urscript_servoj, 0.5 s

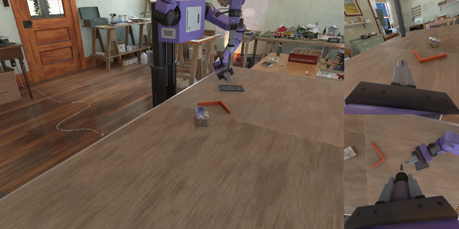R joints 162 1 8 109 13 -63 6, 470 -199 310, 0 0 -100, -36 93 0, 34. L joints 70 9 58 92 -61 57 88, 468 -168 96, 63 -76 -12, -74 -55 -39, 2. Torso joints 771. Base. Camera 920 -1443 524, -50 74 -45, 83 55 0
servoj([2.8313, 0.0093, 0.1374, 1.9001, 0.2352, -1.0966, 0.0969]) # right
rq_move(163) # right
servoj([1.2147, 0.1641, 1.0141, 1.6030, -1.0683, 1.0011, 1.5404]) # left
rq_move(250) # left
set_torso([0.771])
set_base([0.000, 0.000, 0.0000])

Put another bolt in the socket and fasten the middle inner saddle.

servoj([2.8372, 0.0099, 0.1381, 1.8990, 0.2380, -1.1047, 0.0995]) # right
rq_move(253) # right
servoj([1.2354, 0.2026, 1.0497, 1.5390, -1.3551, 0.6822, 2.2451]) # left
rq_move(254) # left
set_torso([0.770])
set_base([0.000, 0.000, 0.0003])
